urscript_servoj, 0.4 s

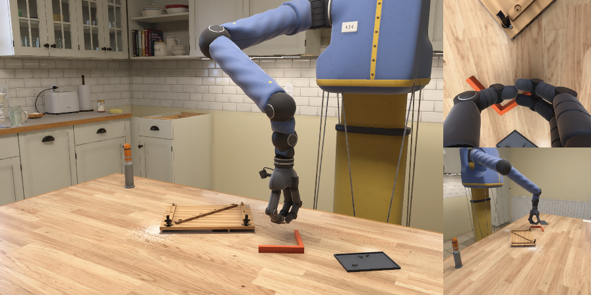R joints 76 22 -112 86 -61 -11 -16, 737 -70 61, 0 0 -100, -98 18 0, 0, tips 0 -10 159, 15 5 160, -15 8 160. Torso joints 928. Base. Camera 1838 407 523, -83 -53 -19, -54 84 0
servoj([1.3220, 0.3794, -1.9615, 1.4930, -1.0711, -0.1993, -0.2809])
rq_move(255)
set_thumb([0.000, -0.010, 0.159])
set_index([0.015, 0.005, 0.160])
set_middle([-0.015, 0.008, 0.160])
set_torso([0.928])
set_base([0.000, 0.000, 0.0000])

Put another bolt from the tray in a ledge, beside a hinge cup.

servoj([1.4018, 0.4308, -2.0793, 1.5541, -0.9936, -0.1452, -0.8145])
set_thumb([0.000, -0.009, 0.158])
set_middle([-0.015, 0.006, 0.159])
set_torso([0.926])
set_base([0.000, 0.000, 0.0003])
